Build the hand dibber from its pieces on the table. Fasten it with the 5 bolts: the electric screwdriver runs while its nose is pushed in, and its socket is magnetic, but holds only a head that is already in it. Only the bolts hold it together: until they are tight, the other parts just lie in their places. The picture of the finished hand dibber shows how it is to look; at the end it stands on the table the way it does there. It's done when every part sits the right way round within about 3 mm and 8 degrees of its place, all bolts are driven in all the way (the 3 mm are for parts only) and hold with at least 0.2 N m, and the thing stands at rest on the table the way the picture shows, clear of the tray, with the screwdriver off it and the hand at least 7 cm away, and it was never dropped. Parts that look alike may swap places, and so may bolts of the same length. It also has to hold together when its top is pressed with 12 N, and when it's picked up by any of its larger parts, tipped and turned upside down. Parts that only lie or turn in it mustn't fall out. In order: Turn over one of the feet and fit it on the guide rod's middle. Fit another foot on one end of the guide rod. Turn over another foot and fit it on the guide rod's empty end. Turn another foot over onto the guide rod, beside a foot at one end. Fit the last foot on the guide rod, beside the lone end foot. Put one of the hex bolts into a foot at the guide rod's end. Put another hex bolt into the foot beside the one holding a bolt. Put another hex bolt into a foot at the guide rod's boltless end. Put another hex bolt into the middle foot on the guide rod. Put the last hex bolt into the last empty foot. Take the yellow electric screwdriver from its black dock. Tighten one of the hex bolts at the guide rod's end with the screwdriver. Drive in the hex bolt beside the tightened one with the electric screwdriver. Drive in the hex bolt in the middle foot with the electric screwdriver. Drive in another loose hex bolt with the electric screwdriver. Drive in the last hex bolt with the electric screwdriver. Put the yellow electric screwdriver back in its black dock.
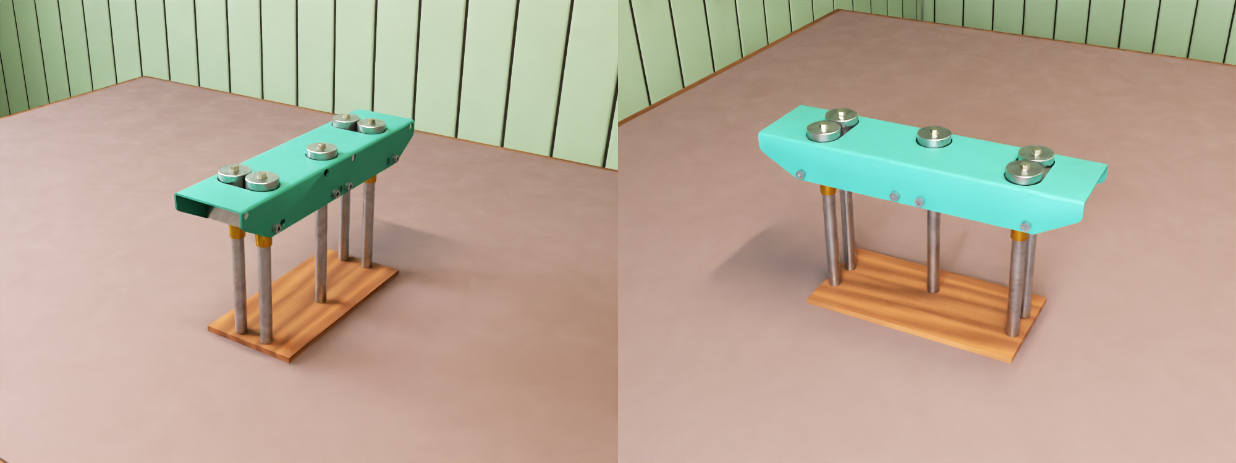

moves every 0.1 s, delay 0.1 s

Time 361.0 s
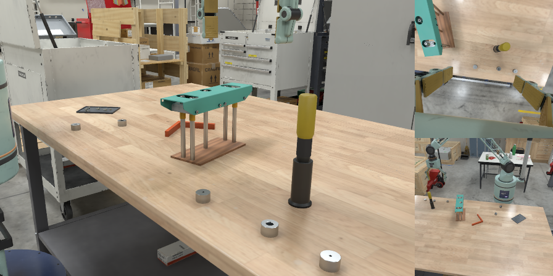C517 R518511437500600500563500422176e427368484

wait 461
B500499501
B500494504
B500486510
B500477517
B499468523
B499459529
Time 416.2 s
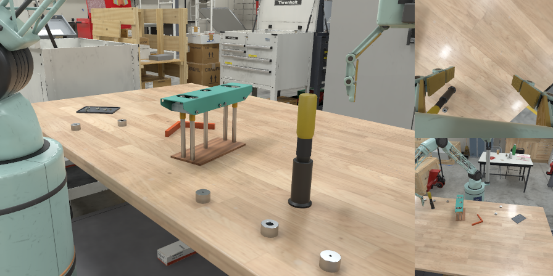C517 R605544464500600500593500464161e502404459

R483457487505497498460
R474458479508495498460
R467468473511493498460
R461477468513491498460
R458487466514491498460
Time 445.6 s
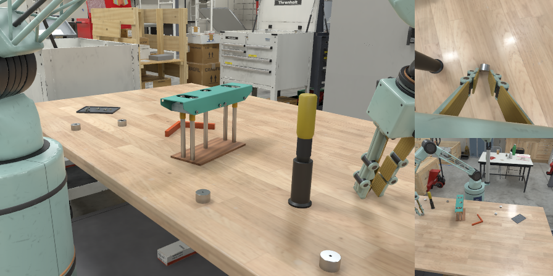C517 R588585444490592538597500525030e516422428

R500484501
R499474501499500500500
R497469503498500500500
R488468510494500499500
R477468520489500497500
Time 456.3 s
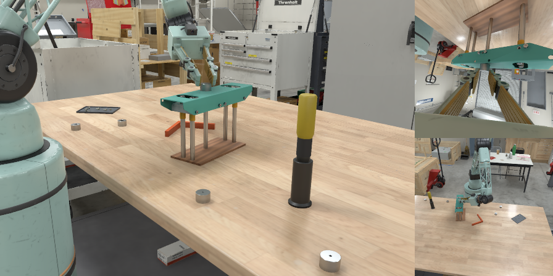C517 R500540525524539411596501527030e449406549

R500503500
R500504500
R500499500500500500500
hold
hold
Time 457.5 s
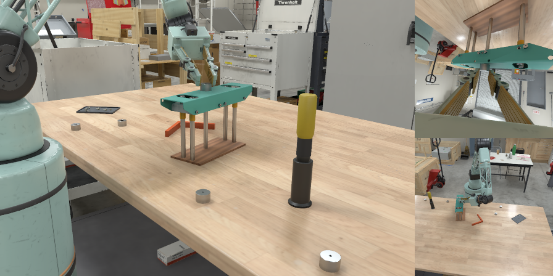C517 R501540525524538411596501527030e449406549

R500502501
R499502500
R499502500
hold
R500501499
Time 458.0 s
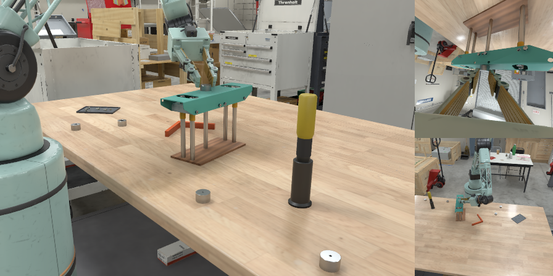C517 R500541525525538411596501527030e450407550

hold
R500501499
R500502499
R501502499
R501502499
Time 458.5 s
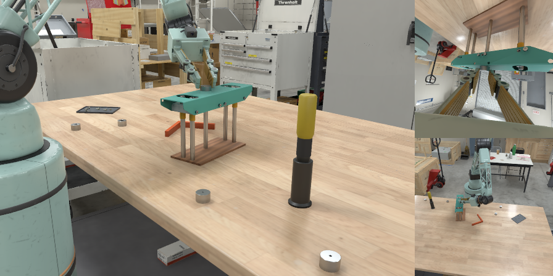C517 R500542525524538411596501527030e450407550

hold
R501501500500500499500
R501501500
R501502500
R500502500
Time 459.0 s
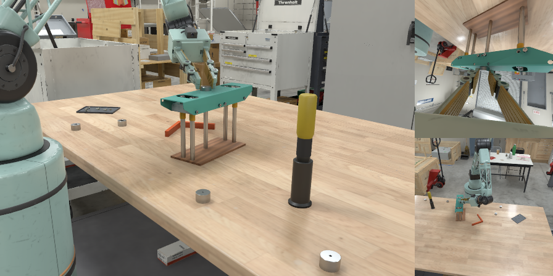C517 R501542525524538411596500526030e450407550

hold
R500501499
hold
hold
hold
hold
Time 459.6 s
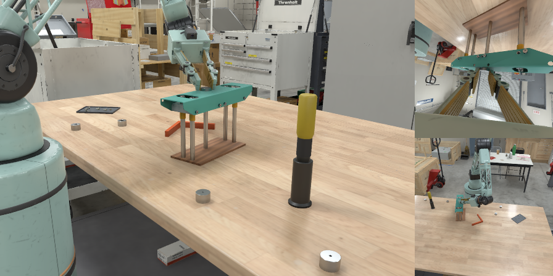C517 R500543525524539411596500527030e450408551

hold
R500500500500500500515
R500500500500500500512
hold
hold
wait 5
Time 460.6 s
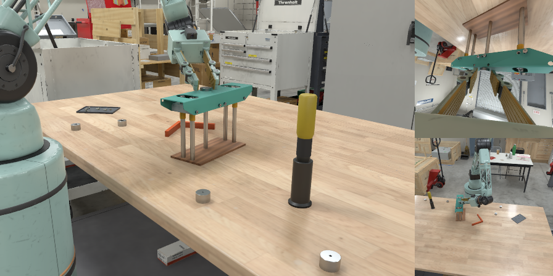C517 R500543525524539411596500527042e450408551

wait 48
R500498500
R501490499
R501482497500501500514
R501475487503504501500
R501474477506509502500
R502479465509513502500
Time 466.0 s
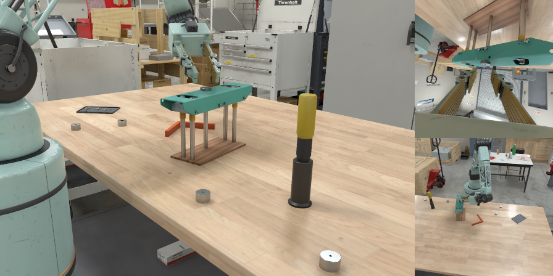C517 R501537524522540411597500525054e449403545

R503487462510515502500
R503492459510515501500
R502496459510515500500
R501499458511515500500
R500501458511516499500
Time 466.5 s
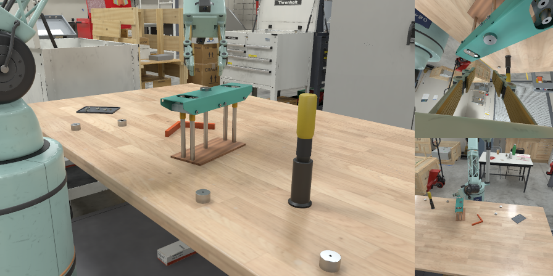C517 R501530503500556417600500499056e453389520

R500504458511515499500
R500507459511515498500
R500508459510515497500
R499510459510515497500
R499514459510514496500
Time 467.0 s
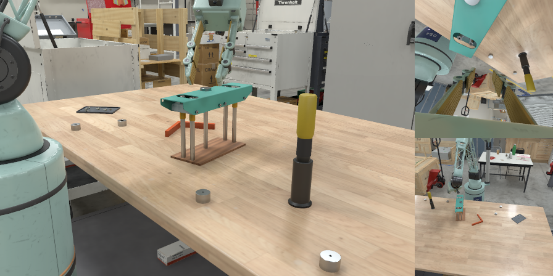C517 R501532481480572433596500471056e456381496

R499516459510514495500
R498519460510514494500
R498522459509513494500
R498527461509513493500
R498533463508513493500
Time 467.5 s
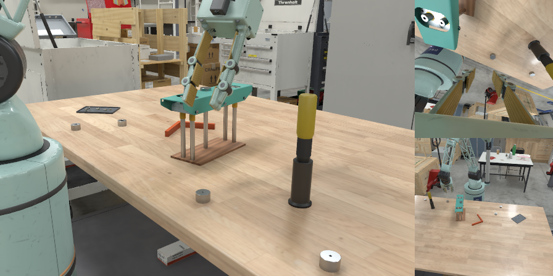C517 R500542459470584455584501446056e458377475

R498539466507512493500
R499543471505510493500
R499543478503507494500
R499541486502504495500
R499533493501502496500
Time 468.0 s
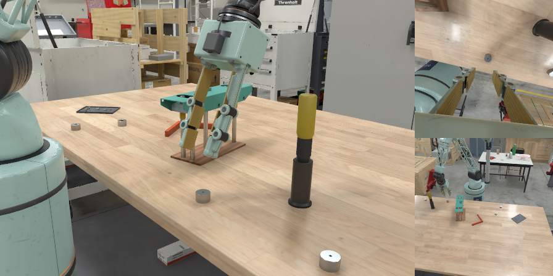C517 R499563442470591472570501429056e469381461

R499525497
R500516500
R500510500500499499500
R500504500
hold
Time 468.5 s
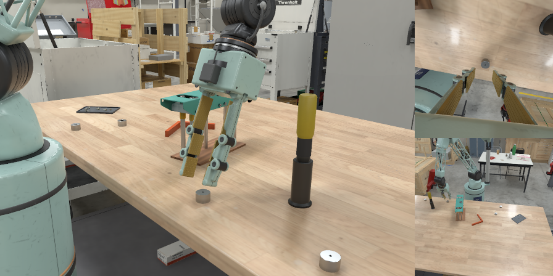C517 R498575440472592474569500428056e480387459

R500500500
hold
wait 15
R500501500500500500487
R501505501
R502509501
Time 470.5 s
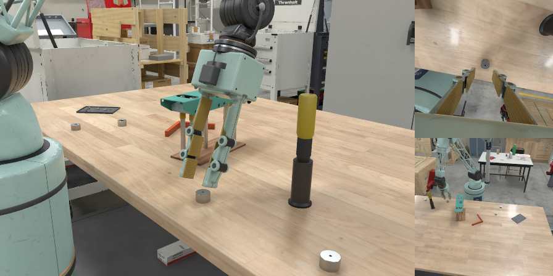C517 R498576440473593474569500428056e480387459

R502511501
R501510500
R501508500
R500506499
R500504500
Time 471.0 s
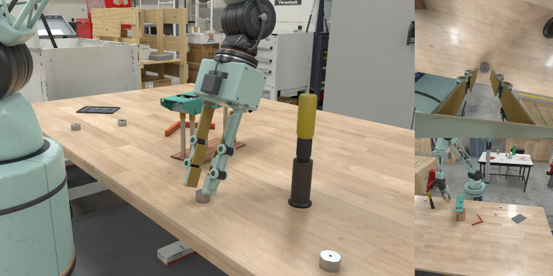C517 R499581440472592473569500428043e485391460

R500503500
R500502500
R500502500
hold
hold
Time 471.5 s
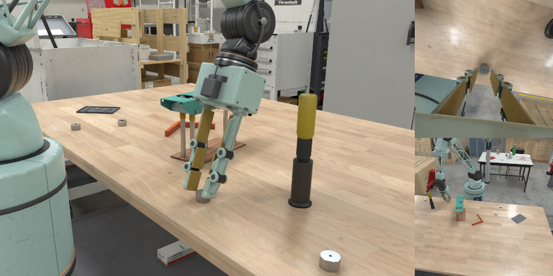C517 R499582440473592474569500428043e486392460

R500500500500500500460
R500500500500500500460
R500500500500500500460
hold
R500500500500500500469
hold
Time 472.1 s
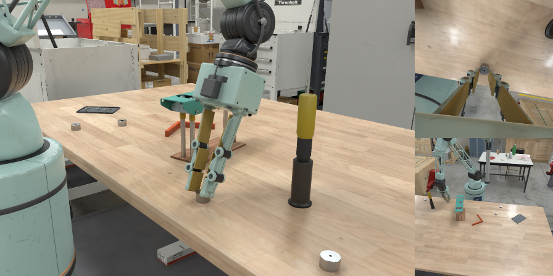C517 R499582440473592473569500428030e486392460

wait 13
R500499500
R500492500
R500482500
R500469502
R499458505
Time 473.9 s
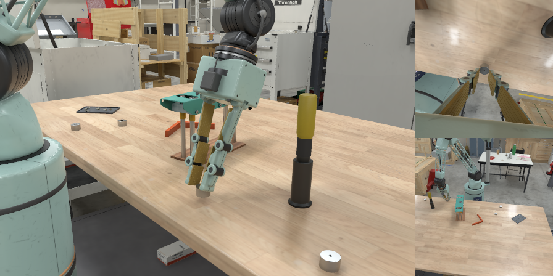C517 R499577441473593474569500428030e483389460

R498452510
R496450514
R495451519
R494453523500500502500
R493456528
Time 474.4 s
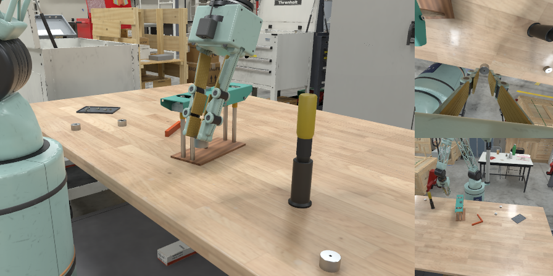C517 R498552448475593473569498428030e458375461

R493459531
R493462536501500502500
R491466539
R490470542501500502500
R490473544
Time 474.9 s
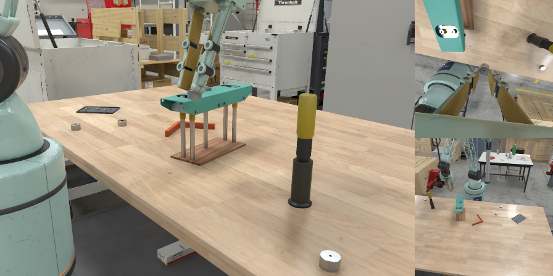C517 R494531466475593472570498429030e438368465

R490478547501500503500
R489485549
R489495551502500502500
R489504550502500502500
R491514540502500502500
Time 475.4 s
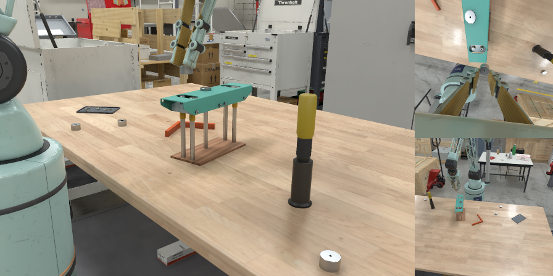C517 R489523491475592471572498430030e431367473

R493521528
R495522516
R498518509
R499513503
R500510501
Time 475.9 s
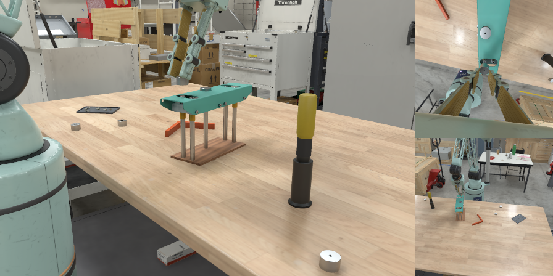C517 R486532502473592472572500430030e438371482

R500506500
R500504501
R500502500
R500502500
R500501500
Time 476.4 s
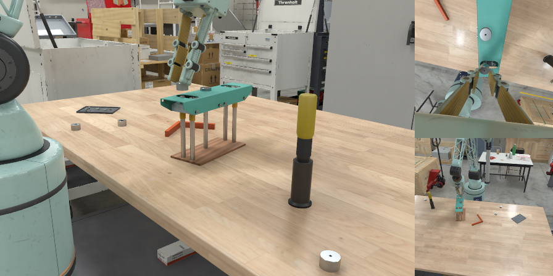C517 R486535502473592472572500430030e440371483

hold
hold
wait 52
R500502500
R500505500
R500506500
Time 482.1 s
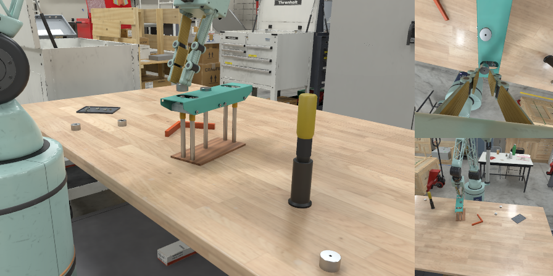C517 R486536502473592473572500430030e440371483

R500505500
R500504500
R500504500
R500503500
hold
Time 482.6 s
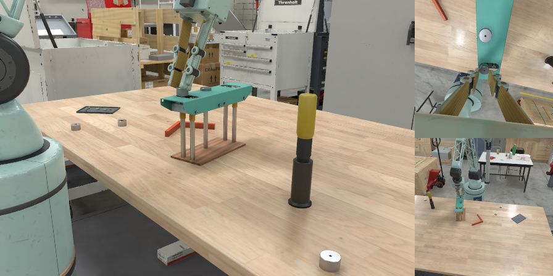C517 R486539502473592472572500430030e442372484

R500501501
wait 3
R500500500
hold
R500500499
R500500499
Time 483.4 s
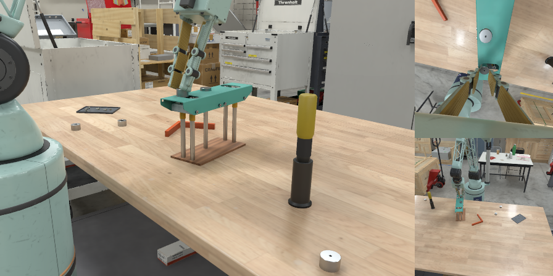C517 R486539503473592473572500430030e443373484

hold
hold
R501500500
hold
R500500501
hold
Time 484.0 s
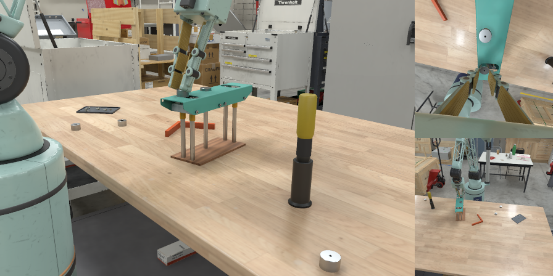C517 R486539502473592473572500430030e443373484

R500501500
hold
R500502500
R500503500
R500503500
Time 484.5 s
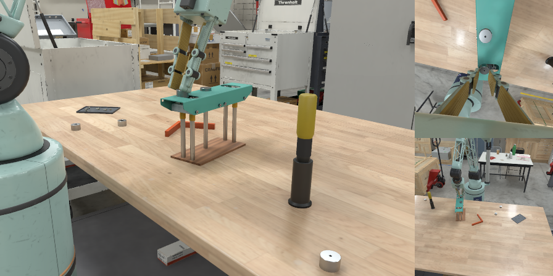C517 R486540503473592473572500430030e443373485

R501503500
R501503500
R500503500
R500502500
hold
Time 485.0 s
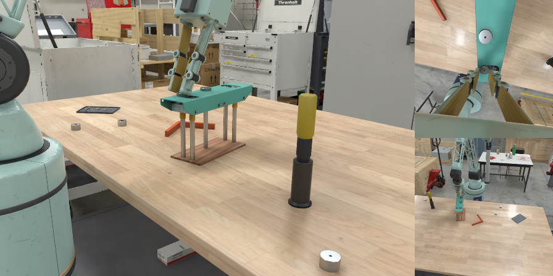C517 R486542502473592472572500430030e444373485

R501501500
hold
hold
hold
hold
R500501500500500499514
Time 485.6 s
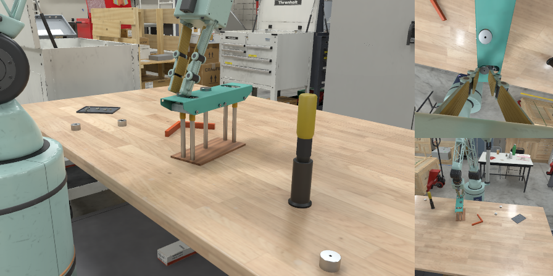C517 R486542502473592473572500430030e445373486

R500501500500500500512
hold
R501501500500500500500
hold
hold
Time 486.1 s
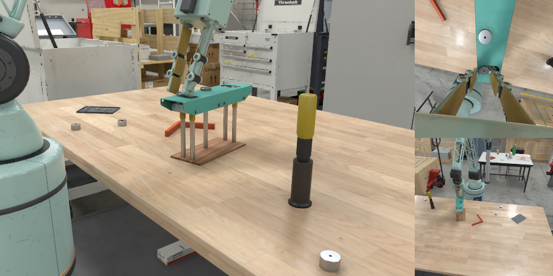C517 R486542502473592472572500430042e445374486

hold
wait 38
R500497500
R500488500
R498478503501501499514
R492470510503504497500
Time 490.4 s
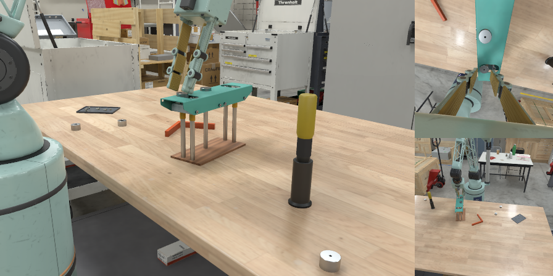C517 R486539503473592473572500430042e443373485

R486472518505508495500
R481483524507511492500
R479496528509513491500
R478503530509515490500
R478506530509515490500
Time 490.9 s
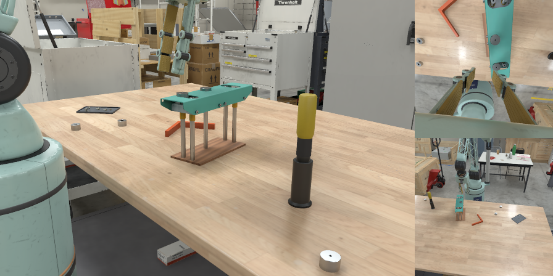C517 R478530514484598486558498419056e425366476

R476510530509514489500
R476512530509514489500
R477513530508514489500
R479513528507513489500
R481513525506512490500
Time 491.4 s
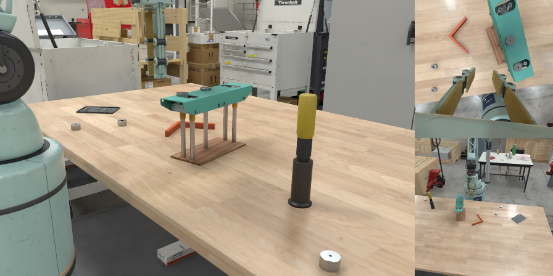C517 R467536530504600498535497406056e411364473

R483512522506510492500
R484512520505509493500
R485512519504508494500
R485512519504507494500
R486512518503507494500
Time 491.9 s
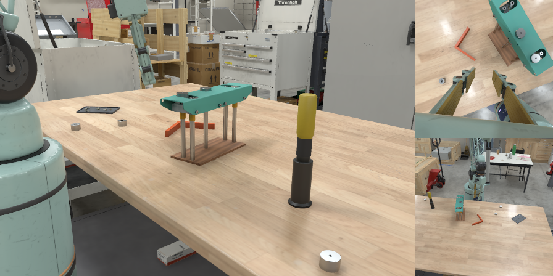C517 R459542541521598501517498402056e407364478

R486512518503507494500
R487512519502507494500
R486512517502508494500
R485513520501508493500
R484515522501509492500
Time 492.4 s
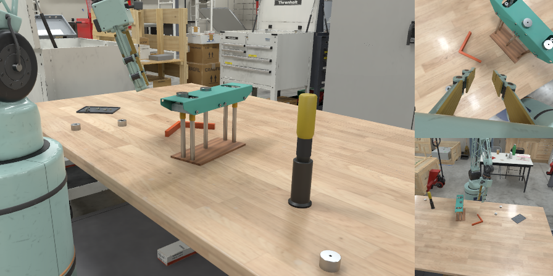C517 R452548551534594500503499400056e405366491

R483517526501510491500
R481519527500511490500
R479520528499511489500
R479522530499512489500
R479522529499512489500
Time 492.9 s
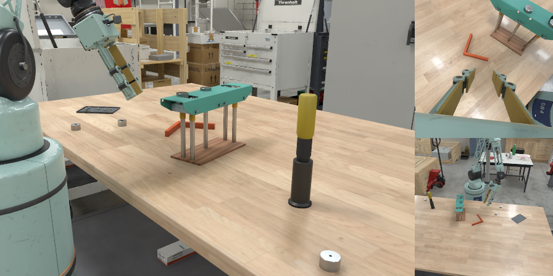C517 R442557565550586490483499402056e398376520

R480523529498511489500
R481522529497511490500
R482524530497511490500
R482525529497511490500
R482525527497510490500
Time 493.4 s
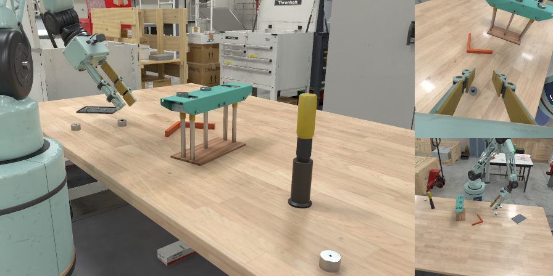C517 R432569580562573473461499408056e385396553

R486521522497508492500
R490517516498506494500
R495513510499503497500
R498510506500501499500
R500504502500500500500
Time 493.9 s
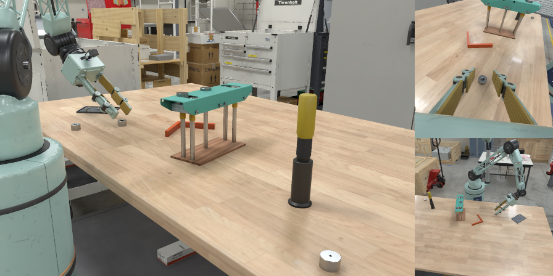C517 R426579590566564461449499414056e377416574

R500501501
hold
hold
hold
hold
hold
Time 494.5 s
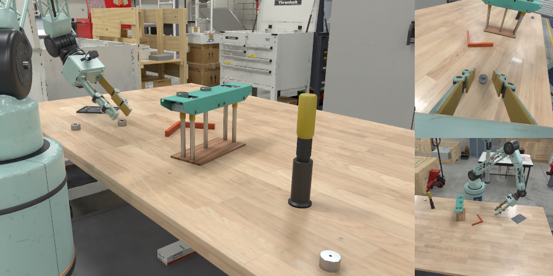C517 R426579590566564461449499414056e377417575

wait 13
R500501500
R499503500
R499505500
R499506500
R499506500
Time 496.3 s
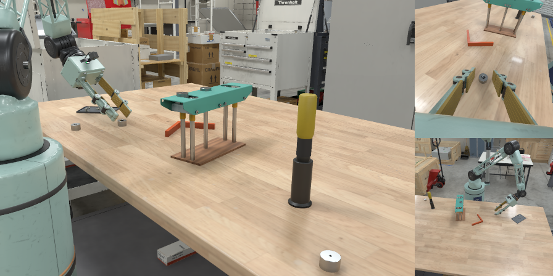C517 R426581590566564461449499414056e376418575

R500506500
R500506500
R500506500
R500505500
R500504500
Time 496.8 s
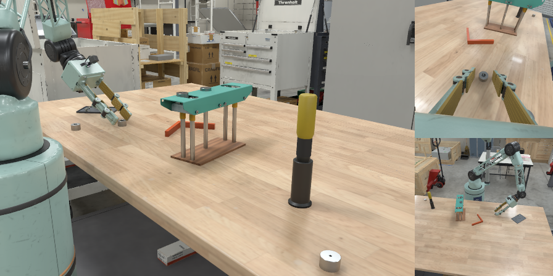C517 R426584590566564461449499414056e376420577

R500503500
R500503500
R500502500
R500502500
hold
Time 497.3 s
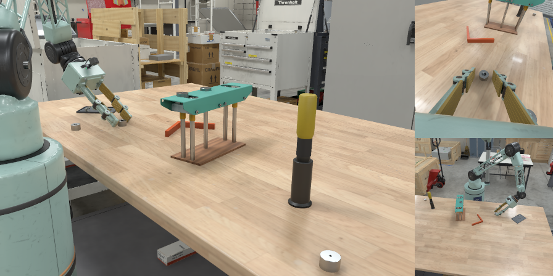C517 R426585590566564461449499414056e376422578

R500502500
hold
R500502500
R500500500
hold
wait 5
